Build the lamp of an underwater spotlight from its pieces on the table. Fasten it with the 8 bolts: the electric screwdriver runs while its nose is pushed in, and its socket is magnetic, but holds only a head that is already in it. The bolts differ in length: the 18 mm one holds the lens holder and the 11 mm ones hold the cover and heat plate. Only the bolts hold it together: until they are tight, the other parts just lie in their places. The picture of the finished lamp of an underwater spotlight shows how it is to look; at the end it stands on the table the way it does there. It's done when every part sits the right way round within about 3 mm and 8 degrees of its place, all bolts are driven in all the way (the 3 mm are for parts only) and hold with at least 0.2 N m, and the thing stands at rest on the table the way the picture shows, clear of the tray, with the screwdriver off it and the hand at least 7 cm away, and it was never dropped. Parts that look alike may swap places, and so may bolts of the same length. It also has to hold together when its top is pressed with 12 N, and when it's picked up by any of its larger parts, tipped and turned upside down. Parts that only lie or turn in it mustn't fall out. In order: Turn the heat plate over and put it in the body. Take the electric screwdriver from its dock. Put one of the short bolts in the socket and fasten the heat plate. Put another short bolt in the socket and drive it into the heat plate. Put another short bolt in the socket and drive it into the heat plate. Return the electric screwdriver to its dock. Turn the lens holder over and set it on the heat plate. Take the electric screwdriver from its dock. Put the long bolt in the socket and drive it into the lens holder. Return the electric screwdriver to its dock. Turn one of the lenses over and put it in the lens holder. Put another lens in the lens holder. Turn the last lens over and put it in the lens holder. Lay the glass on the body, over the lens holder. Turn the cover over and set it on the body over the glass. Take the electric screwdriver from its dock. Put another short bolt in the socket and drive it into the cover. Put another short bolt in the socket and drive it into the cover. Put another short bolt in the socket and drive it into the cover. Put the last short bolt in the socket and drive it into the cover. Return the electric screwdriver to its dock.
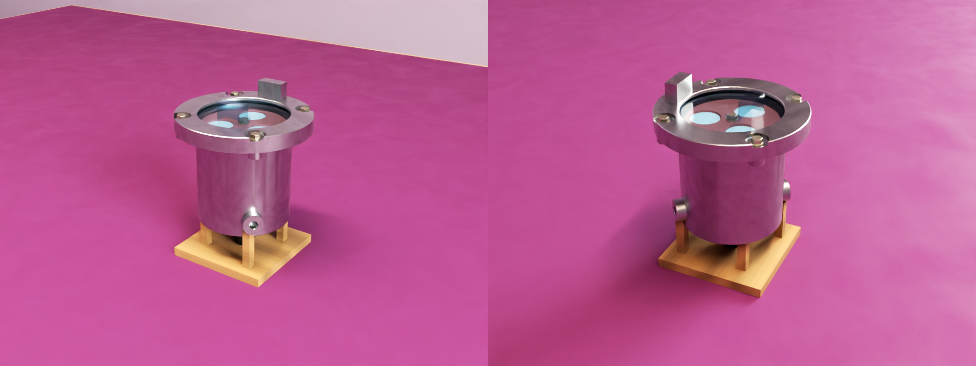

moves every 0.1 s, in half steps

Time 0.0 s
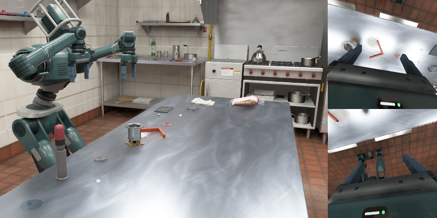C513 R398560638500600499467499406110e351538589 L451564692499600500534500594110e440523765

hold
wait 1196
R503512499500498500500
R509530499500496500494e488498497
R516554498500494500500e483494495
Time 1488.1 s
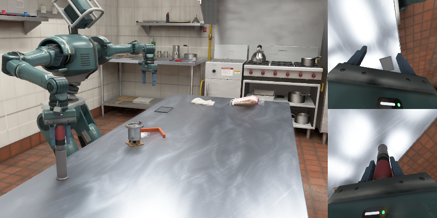C513 R403604537500600497411498455046e345535584 L476584757499600500434499575084e449531827

hold
hold
hold
hold
R500490500
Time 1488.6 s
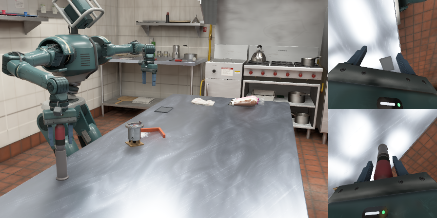C513 R403604537500600497411498455056e345536584 L476584757499600500434499575084e449531827

R498472499
R498444499
R500416500
R502402501
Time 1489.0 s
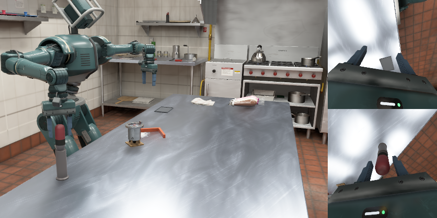C513 R403593537500600497411498455056e343534584 L476584757499600500434499575084e449531827

R501408503
R501424503500500500500
R501446503
R502470501
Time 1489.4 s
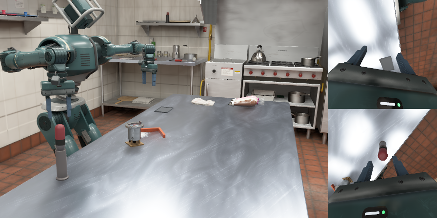C513 R403577538500600496411499455056e344532584 L476584757499600500434499575084e449531827

R501488498
hold
R500500500
hold
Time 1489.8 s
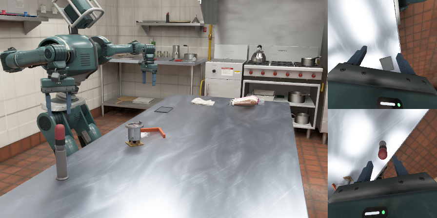C513 R403576537500600497411499455056e344532584 L476584757499600500434499575084e449531827

hold
hold
hold
hold
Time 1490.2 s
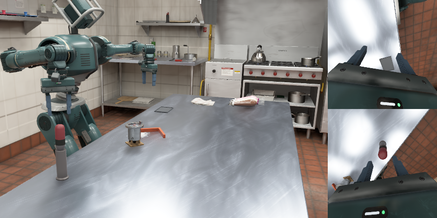C513 R403576537500600497411499455056e344532584 L476584757499600500434499575084e449531827

hold
hold
hold
hold
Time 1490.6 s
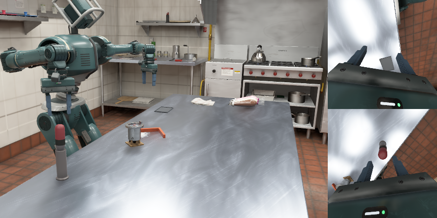C513 R403576537500600497411499455056e344532584 L476584757499600500434499575084e449531827

done
